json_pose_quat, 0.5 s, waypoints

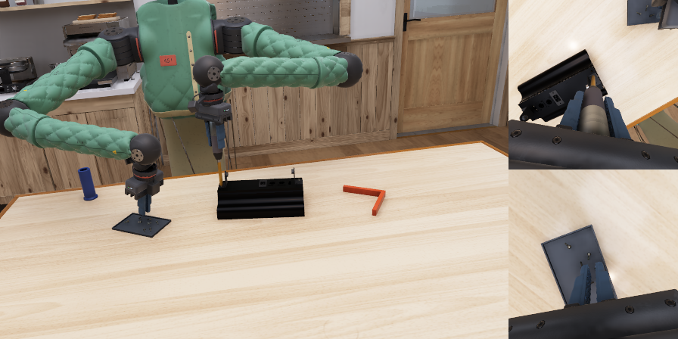R 736 -130 41, -16 -20 -97, -78 62 0, 9. L 712 109 217, 0 -1 -100, -77 -64 0, 31. Base. Camera 1909 113 635, -92 8 -39, 12 99 -8
{"right": {"position": [0.736, -0.130, 0.041], "rotation": [0.116, 0.432, -0.893, 0.055], "gripper": 0.009}, "left": {"position": [0.712, 0.109, 0.217], "rotation": [0.003, 0.905, -0.425, 0.003], "gripper": 0.031}, "base": [0.000, 0.000, 0.000]}

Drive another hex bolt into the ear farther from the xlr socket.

{"right": {"gripper": 0.010}, "left": {"position": [0.712, 0.108, 0.213], "rotation": [0.000, 0.905, -0.425, 0.002], "gripper": 0.021}}
